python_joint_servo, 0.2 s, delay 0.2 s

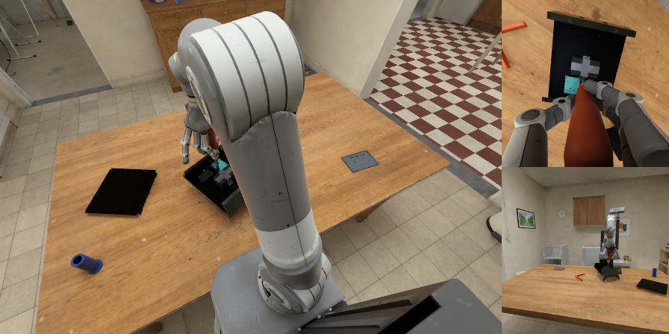R joints -23 16 -23 103 -16 80 -145, 538 36 235, -10 -1 -100, -51 86 4, 18, tips 0 -24 175, 30 6 177, 0 18 177, -30 94 176. Torso joints 673. Base. Camera 9 125 776, 56 -26 -79, -42 -91 0
arm.servo_j([-0.410, 0.286, -0.394, 1.794, -0.286, 1.397, -2.529])
arm.gripper.move(0.018)
arm.move_thumb(0.000, -0.024, 0.175)
arm.move_index(0.030, 0.006, 0.177)
arm.move_middle(0.000, 0.018, 0.177)
arm.move_ring(-0.030, 0.094, 0.176)
torso.move(0.673)
base.move(0.000, 0.000, 0.000)

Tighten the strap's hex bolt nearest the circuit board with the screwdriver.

arm.servo_j([-0.404, 0.302, -0.387, 1.828, -0.258, 1.335, -2.513])
arm.gripper.move(0.003)
arm.move_thumb(0.000, -0.002, 0.165)
arm.move_index(0.030, -0.005, 0.172)
arm.move_middle(0.000, -0.010, 0.163)
